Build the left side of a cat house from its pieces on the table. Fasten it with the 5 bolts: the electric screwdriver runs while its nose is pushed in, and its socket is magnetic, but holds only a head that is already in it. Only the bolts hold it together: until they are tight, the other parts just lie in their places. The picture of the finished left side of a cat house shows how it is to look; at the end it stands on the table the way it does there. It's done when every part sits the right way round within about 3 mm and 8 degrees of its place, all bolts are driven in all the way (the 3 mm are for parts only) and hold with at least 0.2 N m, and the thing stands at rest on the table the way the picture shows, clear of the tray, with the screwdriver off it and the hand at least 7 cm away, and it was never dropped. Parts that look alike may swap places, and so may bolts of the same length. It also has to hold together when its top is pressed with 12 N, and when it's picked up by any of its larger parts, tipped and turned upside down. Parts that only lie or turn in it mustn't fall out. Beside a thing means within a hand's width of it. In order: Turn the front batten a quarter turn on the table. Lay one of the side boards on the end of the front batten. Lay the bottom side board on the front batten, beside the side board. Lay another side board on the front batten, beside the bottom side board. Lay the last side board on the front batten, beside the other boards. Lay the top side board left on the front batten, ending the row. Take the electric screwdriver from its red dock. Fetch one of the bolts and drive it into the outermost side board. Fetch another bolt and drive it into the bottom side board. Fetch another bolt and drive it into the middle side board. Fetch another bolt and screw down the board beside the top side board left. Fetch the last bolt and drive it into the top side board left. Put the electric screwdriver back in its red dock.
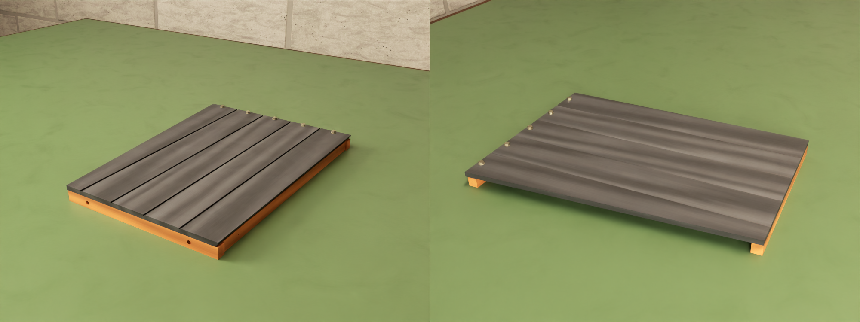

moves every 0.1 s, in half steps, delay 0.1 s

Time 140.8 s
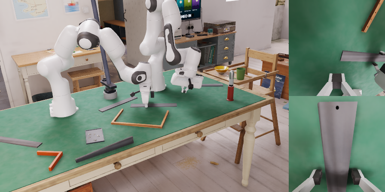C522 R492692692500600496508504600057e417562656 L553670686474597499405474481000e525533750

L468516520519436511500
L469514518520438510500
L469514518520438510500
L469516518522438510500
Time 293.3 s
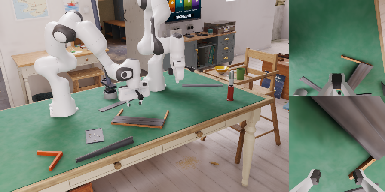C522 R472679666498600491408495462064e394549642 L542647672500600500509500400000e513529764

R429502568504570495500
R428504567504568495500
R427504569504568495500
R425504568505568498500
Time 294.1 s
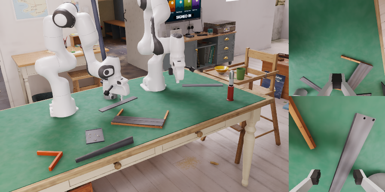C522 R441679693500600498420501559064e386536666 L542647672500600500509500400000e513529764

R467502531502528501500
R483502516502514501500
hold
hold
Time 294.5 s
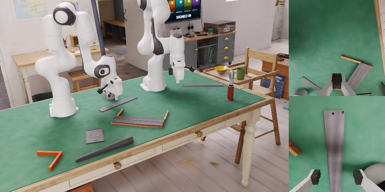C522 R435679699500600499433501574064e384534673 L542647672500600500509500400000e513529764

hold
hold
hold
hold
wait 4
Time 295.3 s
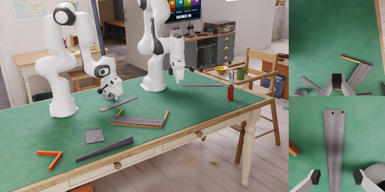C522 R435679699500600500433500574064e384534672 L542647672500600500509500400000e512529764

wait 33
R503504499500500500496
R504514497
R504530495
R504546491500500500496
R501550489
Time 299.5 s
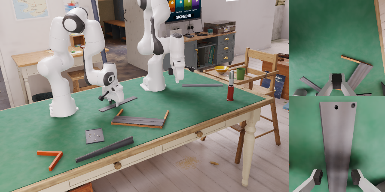C522 R436691697500600500433500574056e400543665 L542647672500600500509500400000e512529764

hold
R500502500
R500502500
hold
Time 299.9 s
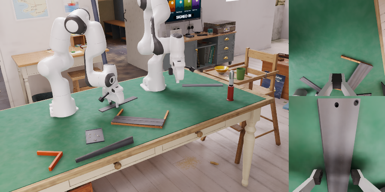C522 R436693697500600500433500574056e402545665 L542647672500600500509500400000e513529764

hold
R500500500
hold
R500502500
hold
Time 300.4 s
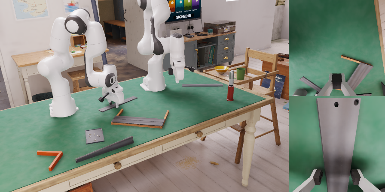C522 R436693697500600500433500574056e403545665 L542647672500600500509500400000e513529764

R500502500
hold
R499502502
hold
hold
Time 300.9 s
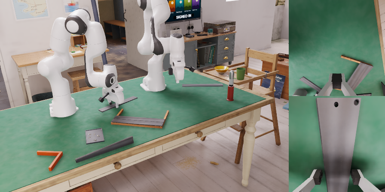C522 R436693697500600500433500574056e403545665 L542647672500600500509500400000e513529764

hold
hold
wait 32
R501502498500502500497
hold
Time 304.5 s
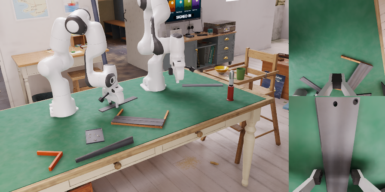C522 R436693697500600500433500574056e403545665 L542647672500600500509500400000e513529764

R500502500500500500500
R500502500500500500497
R502502501500500500497
R502502501500500500497
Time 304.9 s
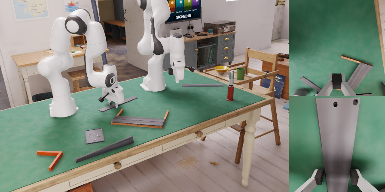C522 R436693697500600500433500574050e403545665 L542647672500600500509500400000e512529764

R502502501500500500497
R500500500
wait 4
R500500500500500500504
hold
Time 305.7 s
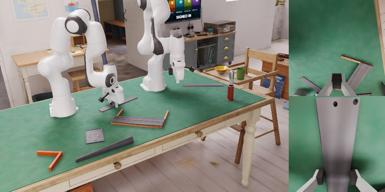C522 R436693697500600500433500574047e403545665 L542647672500600500509500400000e513529764

hold
R500500500500500500497
hold
hold
hold
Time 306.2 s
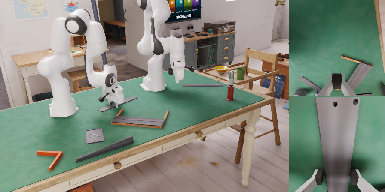C522 R436693697500600500433500574048e403545665 L542647672500600500509500400000e513529764

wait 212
R500500500500500500497
hold
hold
R500500500500500500497
hold
hold
hold
hold
hold
hold
R500498500
R500494500
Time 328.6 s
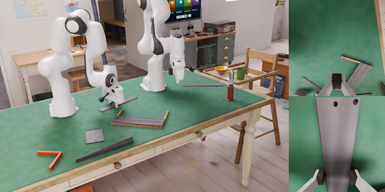C522 R436693697500600500433500574046e403545665 L542647672500600500509500400000e513529764

R500488500
R500476500
R502464501
R502452501
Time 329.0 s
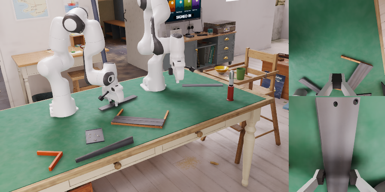C522 R436690697500600500433500574046e400543666 L542647672500600500509500400000e513529764

R498448499
R499458497
R499474497
R499488497
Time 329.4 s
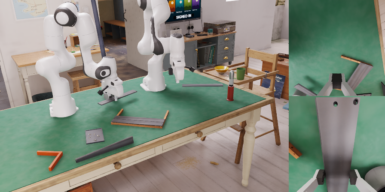C522 R436680697500600500433500574046e386535671 L542647672500600500509500400000e513529764

R498496499
hold
hold
hold
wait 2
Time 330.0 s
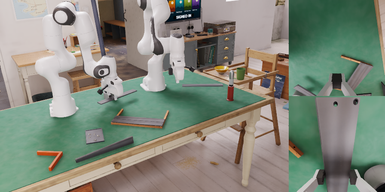C522 R436680697500600500433500574046e384534673 L542647672500600500509500400000e512529764

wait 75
R506496496496498498500
R512488493492494498500
R526474484484488497500
R540460473474480494500
R555448464464474492500
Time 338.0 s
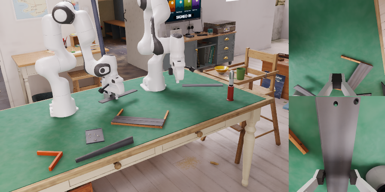C522 R438677695502600494430506571046e381532677 L542647672500600500509500400000e513529764

R567438457455468492500
R574432453452464494500
R574428452450462498500
R572430452449460504500
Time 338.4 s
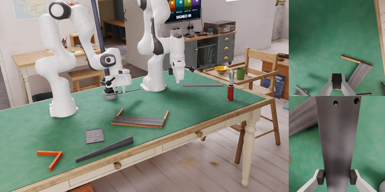C522 R452665687511593466417528548046e373531688 L542647672500600500509500400000e513529764

R568432455448458511500 L500500500500500500540
R563434457448458515500 L500494500502500501540
R561436461448458520500 L498482499505500503540
R559440462449458522500 L493460497511500505540
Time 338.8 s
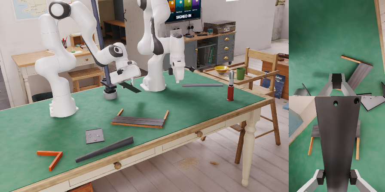C522 R466650677521577439406532508046e372531689 L542647672500600500509500400000e512529764

R558444463448460524500 L487436496516502508540
R560450467449462527500 L483416494523502511536
R562456472449466528500 L484402492529502514500
R564464478449468533500 L485396490531502515500
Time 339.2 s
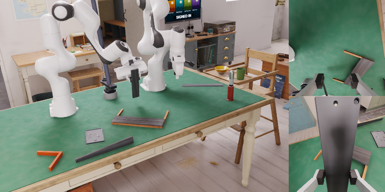C522 R479638670530556422405510471046e378532682 L539634671494599511507512401057e511529767

R565470485449472537500 L482390491531502515500
R565478489450476540500 L474394490534502517500
R567482495450478540500 L466400483535502519500
R566486496449482542500 L452418475537502520500
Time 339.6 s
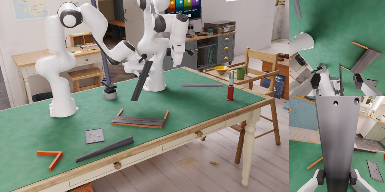C522 R493631666535534413416471455046e392537670 L535612669485593532504533406064e513529762

R563484497448486544500 L436434462540502519500
R561484498450490545500 L421456453540502519500
R561484498451492547500 L412476447538502518500
R556488498451494547500 L409492445533502518500
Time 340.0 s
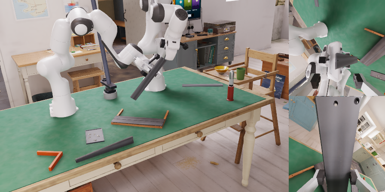C522 R506628665537512408436431466046e405546667 L523597662474579555497556417064e517533745

R547490498451498547500 L405504443533502518500
R533494500451500547500e537534511 L414522448533502518500
R519498502451504550500 L424548455533502518500
R501504503451506550500 L441564471530500517500
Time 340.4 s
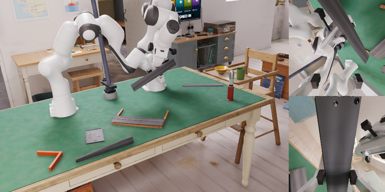C522 R516625665537492407466406495046e414554670 L504597650467561572488573433064e519545723

R487508505452508548500 L453568491524500514500
R471514504453512546500 L464560514515500510500
R462516506457514544500e511510514 L470548530508500506500
R463514507466512534500 L475530533503498504500
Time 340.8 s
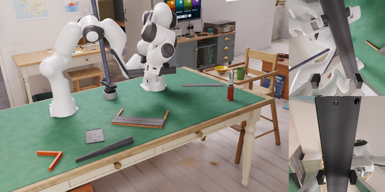C522 R514626665537473411503405530046e418557674 L494610648462544581480582446064e520555712

R474510503476508522500 L483520525502498501500
R485504504488504512500 L492510516
hold
hold
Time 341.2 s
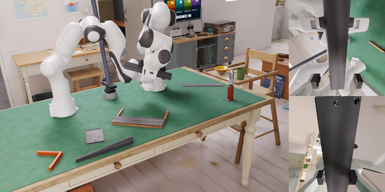C522 R508628666538464415523415547046e419558676 L490615653461542582480583448064e519552715

hold
hold
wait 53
L497504507
L494510517
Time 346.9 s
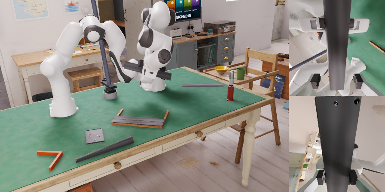C522 R508628666538464415523414547046e419558676 L490615653461542582480583448064e518552716

L489514528501498503500
L486516533
L488516530500498500500
L490510520
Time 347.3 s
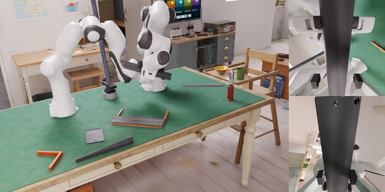C522 R508628666538464415523414547046e419558676 L488618659460541582479583448064e518549719

L495506511
L498502504
hold
hold
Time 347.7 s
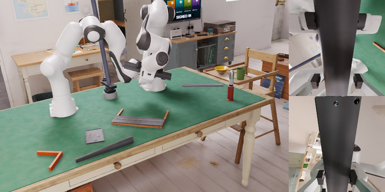C522 R508628666538464415523414547046e419558676 L487619661460542581480583448064e517547721

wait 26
L500500500500500500496
hold
hold
L500500500500500500496
hold
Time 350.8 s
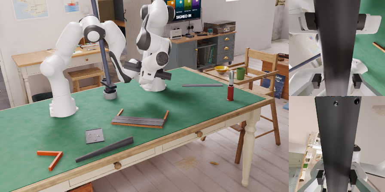C522 R508628666538464415523414547046e419558676 L487619661460542581480583448060e517547721

L500500500500500500496
hold
L500500500500500500496
hold
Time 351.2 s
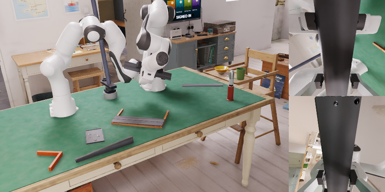C522 R508628666538464415523414547046e419558676 L487619661460542581480583448052e517547721

L500500500500500500496
hold
L500500500500500500496
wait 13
R500500500500500500518
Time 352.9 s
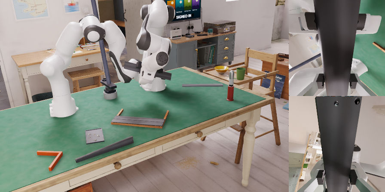C522 R508628666538464415523414547046e419558676 L487619661460542581480583448046e517547721

hold
hold
hold
R498502504
R497504507
